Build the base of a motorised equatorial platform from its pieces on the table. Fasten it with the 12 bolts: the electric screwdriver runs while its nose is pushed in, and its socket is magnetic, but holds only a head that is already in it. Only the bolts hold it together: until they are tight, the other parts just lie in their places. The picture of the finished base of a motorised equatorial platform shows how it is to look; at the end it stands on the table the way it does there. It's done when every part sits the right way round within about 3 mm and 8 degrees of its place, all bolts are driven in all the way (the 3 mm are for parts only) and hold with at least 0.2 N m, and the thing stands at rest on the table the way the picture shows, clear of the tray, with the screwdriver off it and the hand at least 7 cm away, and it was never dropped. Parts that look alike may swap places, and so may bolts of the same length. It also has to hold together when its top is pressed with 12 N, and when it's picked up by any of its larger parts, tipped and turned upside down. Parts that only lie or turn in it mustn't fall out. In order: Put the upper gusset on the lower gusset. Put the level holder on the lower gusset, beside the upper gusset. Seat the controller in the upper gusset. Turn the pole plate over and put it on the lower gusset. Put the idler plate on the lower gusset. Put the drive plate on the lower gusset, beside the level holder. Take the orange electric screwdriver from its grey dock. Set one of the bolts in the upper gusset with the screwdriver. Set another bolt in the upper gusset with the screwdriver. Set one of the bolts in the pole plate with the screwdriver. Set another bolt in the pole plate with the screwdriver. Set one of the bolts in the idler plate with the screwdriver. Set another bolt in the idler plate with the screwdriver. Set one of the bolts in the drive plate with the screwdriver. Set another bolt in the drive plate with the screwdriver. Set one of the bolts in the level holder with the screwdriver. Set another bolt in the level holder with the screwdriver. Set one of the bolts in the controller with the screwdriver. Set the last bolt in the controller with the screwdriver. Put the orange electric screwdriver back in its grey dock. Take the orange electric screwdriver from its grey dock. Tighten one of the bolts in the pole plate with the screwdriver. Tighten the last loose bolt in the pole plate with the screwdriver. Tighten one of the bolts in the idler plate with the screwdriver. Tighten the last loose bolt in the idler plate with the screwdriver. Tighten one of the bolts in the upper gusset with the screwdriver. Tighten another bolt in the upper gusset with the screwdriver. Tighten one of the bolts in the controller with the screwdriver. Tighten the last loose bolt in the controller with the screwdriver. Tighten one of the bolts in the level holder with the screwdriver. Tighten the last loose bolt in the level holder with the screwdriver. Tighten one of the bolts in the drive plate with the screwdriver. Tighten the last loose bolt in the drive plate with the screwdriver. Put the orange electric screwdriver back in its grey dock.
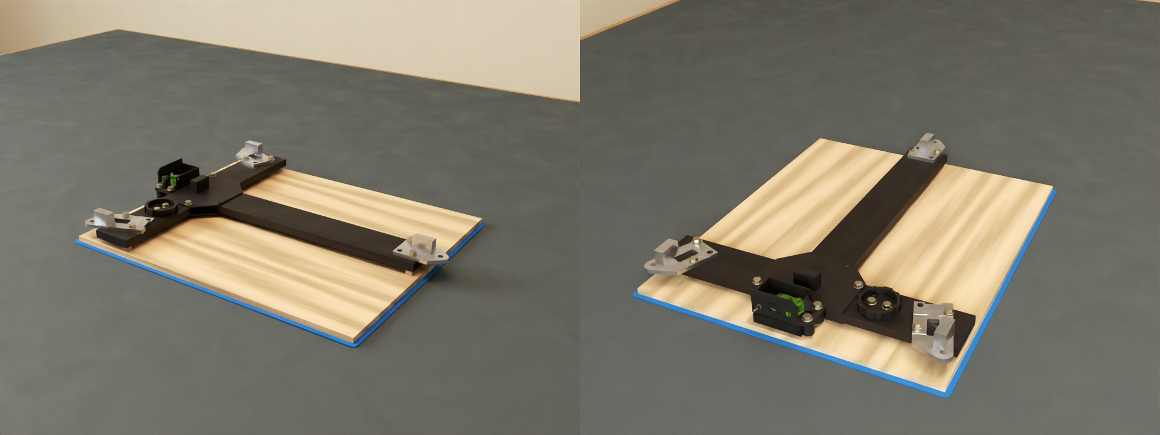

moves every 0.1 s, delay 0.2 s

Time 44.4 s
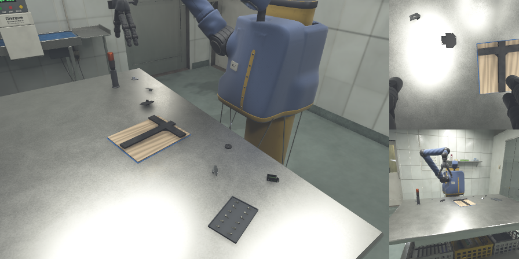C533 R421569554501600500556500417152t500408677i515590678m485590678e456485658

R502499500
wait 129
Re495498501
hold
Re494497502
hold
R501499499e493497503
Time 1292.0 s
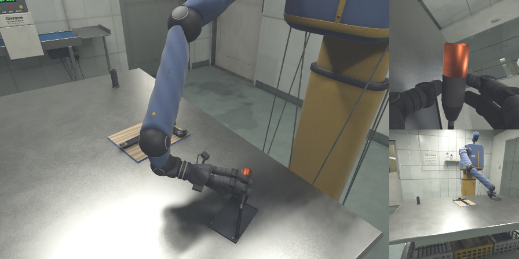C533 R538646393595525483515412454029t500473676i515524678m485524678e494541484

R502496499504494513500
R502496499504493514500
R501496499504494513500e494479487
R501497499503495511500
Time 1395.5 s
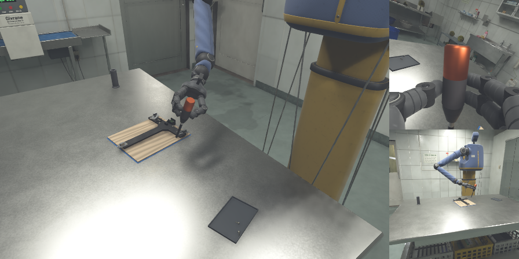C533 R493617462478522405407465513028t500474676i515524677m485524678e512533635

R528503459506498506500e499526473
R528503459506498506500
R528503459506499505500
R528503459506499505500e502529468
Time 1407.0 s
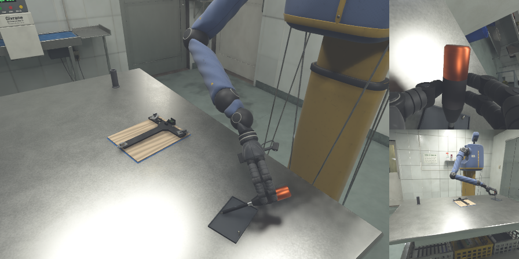C533 R556647387528557423473427437028t500474676i515524677m485524678e501569556

R487497518501478499500e472470483
R488498509501484499500
R490499504501488500500
R491498501501490500500
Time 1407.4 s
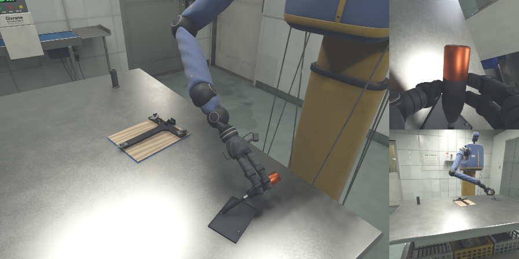C533 R551646398554557437497427432028t500474676i515524677m485524678e488555551

R489497500501491500500
R487498499500491500500
R486498498500492500500
R489499497501494500500
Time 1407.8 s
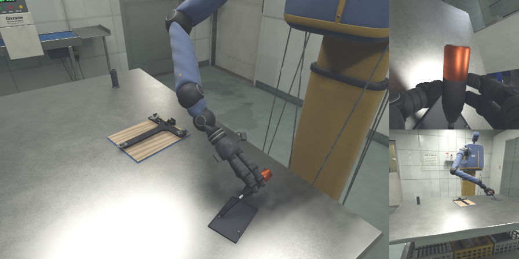C533 R547646399561557445506428431028t500474676i515524677m485524678e485551546

R495499495
R499499493500501501500
R500499493500503501500
R501499494
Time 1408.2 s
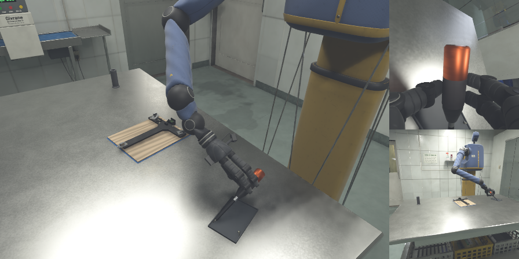C533 R542646398566557451511428432028t500474676i515524677m485524678e482548539

R501499496500502500500
R501499498
hold
hold
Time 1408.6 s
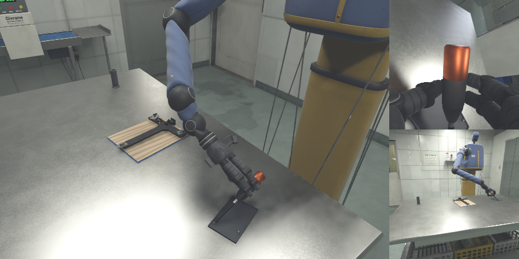C533 R542647395564557448509428432028t500474676i515524677m485524678e483549539

hold
hold
R501498499
R501498498
R501499498500501500500
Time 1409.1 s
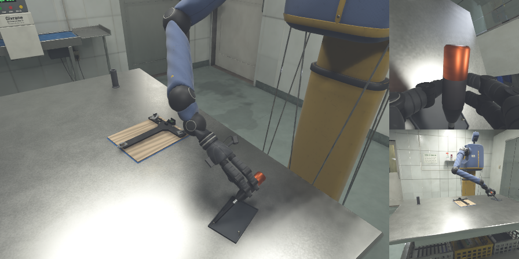C533 R542647395564557448509428432028t500474676i515524677m485524678e483550539

R501499498
hold
R500498499
R499499499
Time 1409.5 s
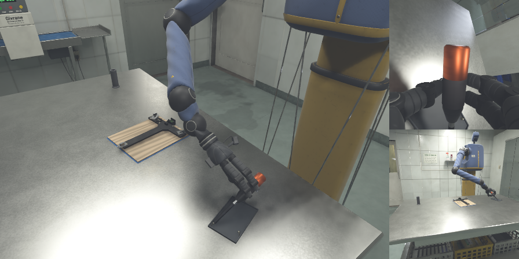C533 R542647394563557447508427432028t500474676i515524677m485524678e484550539

R499498498
hold
R501498499
hold
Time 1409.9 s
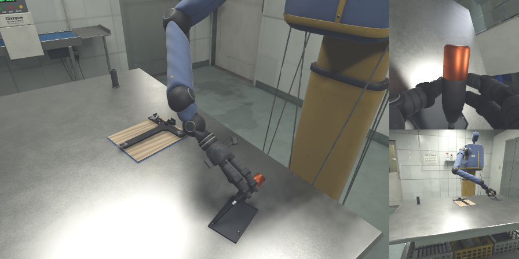C533 R541647393563557447508427432028t500474676i515524677m485524678e484550539

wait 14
R501497500
R502494500
R503491501
R504490503
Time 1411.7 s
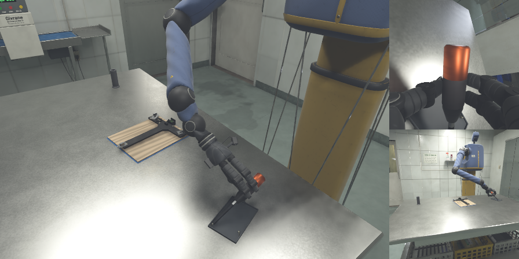C533 R541647393563557447508428432028t500474676i515524677m485524678e484550539

R504491503
R504493503
Re497497500
hold
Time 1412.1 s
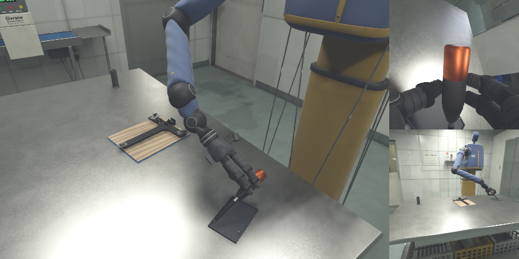C533 R542643394563557447508428431028t500474676i515524677m485524678e483549540

R501498499
hold
hold
hold
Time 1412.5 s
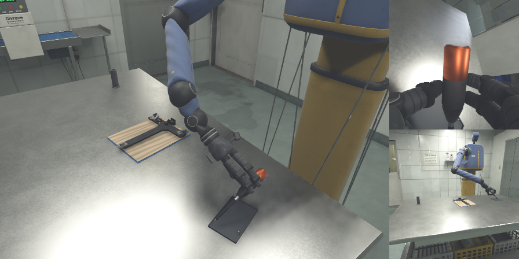C533 R543643395563557447508428432028t500474676i515524677m485524678e482548540

hold
hold
hold
hold
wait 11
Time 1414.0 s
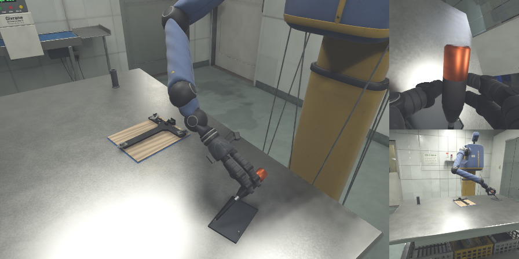C533 R543643395563557447508428432028t500474676i515524677m485524678e482548540

hold
hold
hold
hold
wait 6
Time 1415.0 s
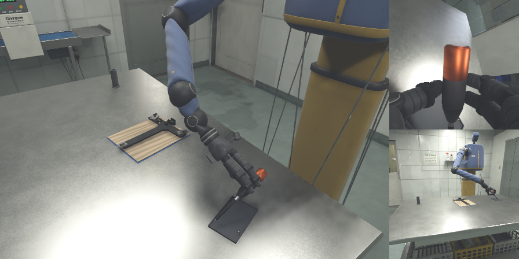C533 R543643395563557447508428432028t500474676i515524677m485524678e482548540

hold
hold
hold
hold
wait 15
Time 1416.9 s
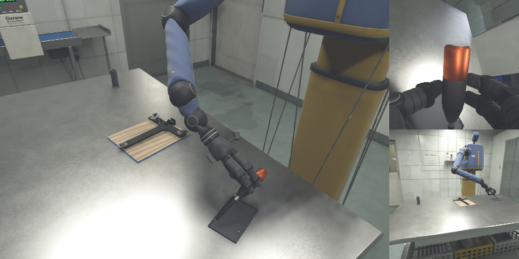C533 R543643395563557447508428432028t500474676i515524677m485524678e482548540

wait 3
R501497500
R501494500
R501489500
R501483501
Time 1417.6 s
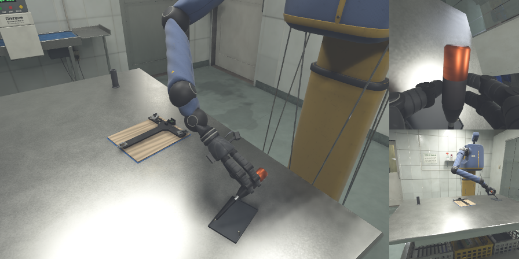C533 R542642395563557447508428431028t500474676i515524677m485524678e482548541

R500478504500501500500
R496476510501503498500
R492478519501505497500
R489481528501507495500e497492540
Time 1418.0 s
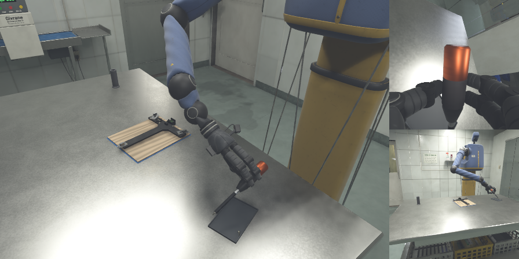C533 R542635396563557447507428431028t500474676i515524677m485524678e481546543

R485485535501509494500
R480489538502511493500
R477491540502511492500
R477492541502511491500e507490552
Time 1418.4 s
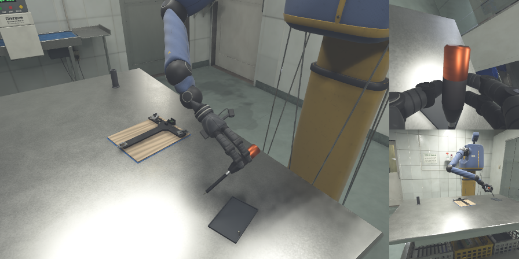C533 R534627411559553439490430429028t500474676i515524677m485524678e480542566

R477491541501511491500
R477490542501511491500
R477489542501510490500
R477490542501509490500e510483545
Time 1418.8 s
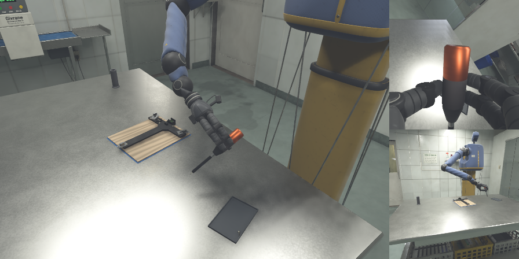C533 R523624429555547431469435431028t500474676i515524677m485524678e484537589

R478491542501509490500
R477491542500510490500
R478491543500509489500
R478489543500508489500e512479537
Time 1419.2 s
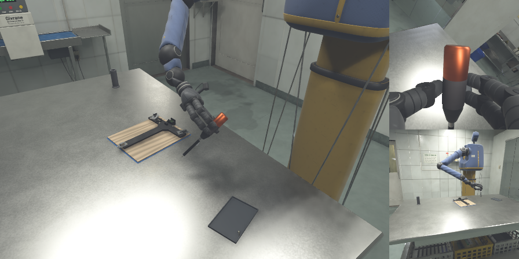C533 R514620445552541425452441435028t500474676i515524677m485524678e488532604

R477489542500508489500
R476490541500508488500
R477491541500508488500
R476492542499508488500
